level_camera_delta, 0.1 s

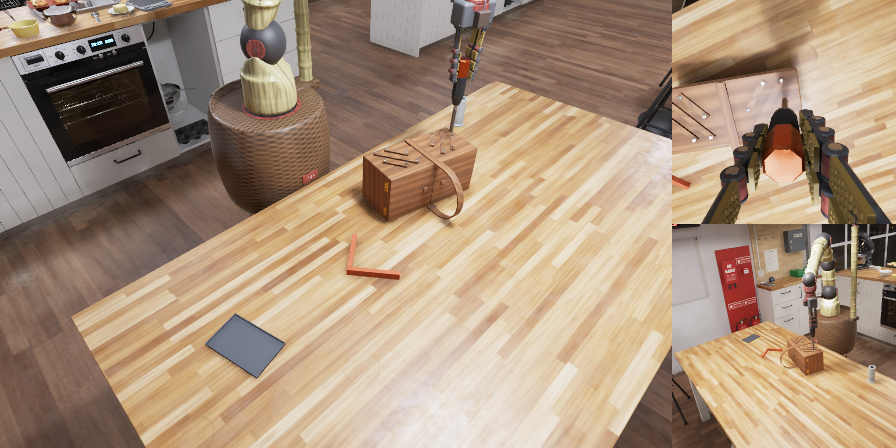R 318 480 1116, -2 100 1, 92 1 39, 32. Base. Camera 1587, -2 67 74, 100 2 0

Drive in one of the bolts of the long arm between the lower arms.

R499500499500500500468
